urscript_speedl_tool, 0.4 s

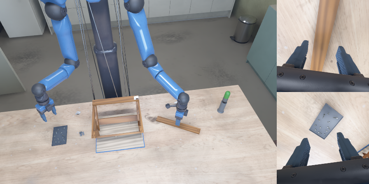R -589 1090 796, -4 100 -9, 58 9 81, 62. L 244 1227 848, 0 100 0, 38 0 93, 64. Base. Camera 2051, -2 74 67, 100 3 0

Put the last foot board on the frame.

speedl(in_tool([0.000, 0.000, 0.000, 0.00, 0.00, 0.00]), a=5) # right
rq_move(86) # right
speedl(in_tool([0.002, -0.009, 0.023, 0.00, 0.00, 0.00]), a=5) # left
rq_move(82) # left
set_base([0.000, 0.000, 0.000])
